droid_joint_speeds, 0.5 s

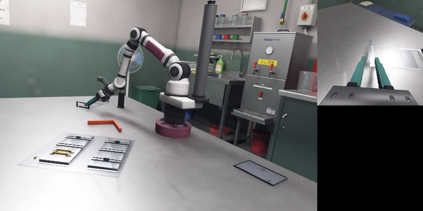R joints 70 54 109 145 43 -3, 243 -499 31, 48 -63 -61, -80 -60 -1, 28. Camera 711 862 376, -57 -79 -22, -82 56 10

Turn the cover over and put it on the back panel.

[0.00, 0.08, -0.04, 0.01, 0.05, -0.04, 0.65]
